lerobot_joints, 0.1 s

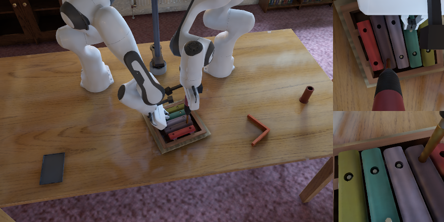R joints 10 26 30 138 109 25 19, 397 -16 55, 0 71 -71, 100 0 0, 2. L joints 24 -1 13 139 0 42 -54, 448 76 213, -1 1 -100, -100 0 1, 35. Camera 1261 -161 1137, -63 11 -77, 16 99 0
{"right_j1.pos": 9.5, "right_j2.pos": 25.9, "right_j3.pos": 30.3, "right_j4.pos": 138.2, "right_j5.pos": 109.4, "right_j6.pos": 24.8, "right_j7.pos": 18.6, "right_grip.pos": 2, "left_j1.pos": 23.6, "left_j2.pos": -1.1, "left_j3.pos": 12.5, "left_j4.pos": 139.2, "left_j5.pos": 0.4, "left_j6.pos": 42.1, "left_j7.pos": -54.1, "left_grip.pos": 44}

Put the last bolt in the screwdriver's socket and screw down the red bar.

{"right_j1.pos": 9.6, "right_j2.pos": 26.1, "right_j3.pos": 30.3, "right_j4.pos": 138.1, "right_j5.pos": 109.6, "right_j6.pos": 24.7, "right_j7.pos": 18.4, "right_grip.pos": 0, "left_j1.pos": 23.6, "left_j2.pos": -1.6, "left_j3.pos": 12.5, "left_j4.pos": 139.7, "left_j5.pos": 0.5, "left_j6.pos": 41.8, "left_j7.pos": -54.2, "left_grip.pos": 32}
